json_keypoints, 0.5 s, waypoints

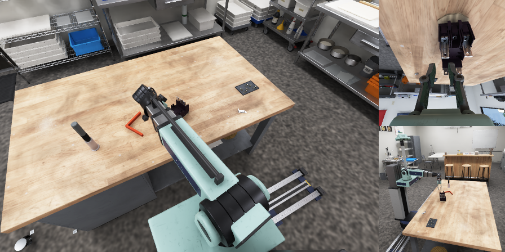R 632 -37 157, 16 -49 -86, 95 32 -1, 28. Base. Camera 20 138 899, 52 -25 -82, -44 -90 0
{"arm": {"points": [613.4, 20.9, 260.6, 609.4, -45.0, 157.6, 654.8, -29.9, 157.2]}, "base": [0.0, 0.0, 0.000]}

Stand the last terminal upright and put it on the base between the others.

{"arm": {"points": [604.4, -149.8, 252.2, 581.9, -174.1, 134.4, 629.0, -171.5, 134.3]}}
